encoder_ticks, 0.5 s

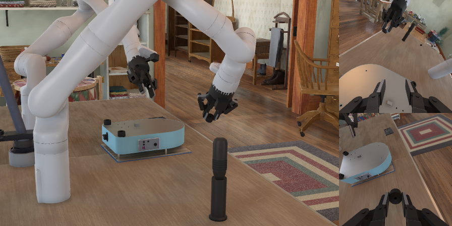R joints -20 42 -14 84 -32 67 99, 579 -248 186, 0 63 -78, 96 -22 -18, 26. L joints -36 55 -75 114 4 23 38, 443 27 219, 0 -81 -59, -85 -31 42, 42. Camera -65 -1671 565, 32 92 -24, 94 -33 1
1816,2523,1891,3000,1680,2806,3178,26,1637,2678,1199,3342,2098,2309,2477,42

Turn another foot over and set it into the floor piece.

1733,2543,1789,3128,1428,2858,3171,22,1600,3041,1089,3260,1981,2313,2656,42
